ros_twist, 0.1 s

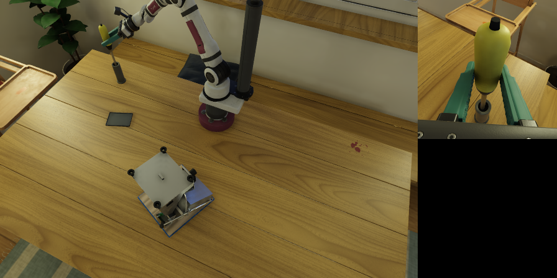R -17 -563 251, 44 -76 -48, -87 -50 -1, 33. Camera 768 315 1054, -51 -23 -83, -41 91 -1

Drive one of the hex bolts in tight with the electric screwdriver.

twist: {linear: {x: 0.130, y: 0.030, z: 0.101}, angular: {x: 0.00, y: 0.00, z: 0.27}}
gripper: {position: 0.000}
